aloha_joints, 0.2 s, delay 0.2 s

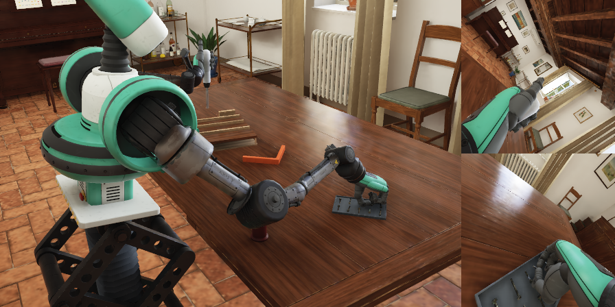R joints 47 22 -33 68 10 -62 44, 675 -242 -3, 6 -1 -100, 95 -31 6, 0, tips 17 40 104, 19 54 106, 7 43 70, -10 41 62, -21 40 56. L joints 45 82 -51 108 152 66 21, 595 503 341, 98 0 20, 1 -100 -6, 0, tips 66 -96 78, 21 -41 85, 5 -34 77, -11 -33 72, -28 -41 75. Torso joints 230. Base. Camera -230 -1033 706, 44 79 -41, 86 -50 -4
[0.791, 1.427, -0.887, 1.887, 2.652, 1.154, 0.368, 0.00, 0.066, -0.096, 0.078, 0.021, -0.041, 0.085, 0.005, -0.034, 0.077, -0.011, -0.033, 0.072, -0.028, -0.041, 0.075, 0.822, 0.380, -0.585, 1.181, 0.167, -1.088, 0.762, 0.00, 0.017, 0.040, 0.104, 0.019, 0.054, 0.106, 0.007, 0.043, 0.070, -0.010, 0.041, 0.062, -0.021, 0.040, 0.056, 0.230, 0.000, 0.000, 0.000]

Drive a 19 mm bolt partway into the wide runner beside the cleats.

[0.792, 1.432, -0.886, 1.893, 2.660, 1.154, 0.362, 0.00, 0.064, -0.095, 0.080, 0.022, -0.040, 0.078, 0.005, -0.036, 0.070, -0.011, -0.033, 0.068, -0.028, -0.041, 0.073, 0.822, 0.391, -0.576, 1.214, 0.177, -1.122, 0.754, 0.00, 0.018, 0.042, 0.104, 0.020, 0.051, 0.106, 0.007, 0.043, 0.070, -0.010, 0.041, 0.062, -0.021, 0.039, 0.056, 0.230, 0.000, 0.000, 0.000]
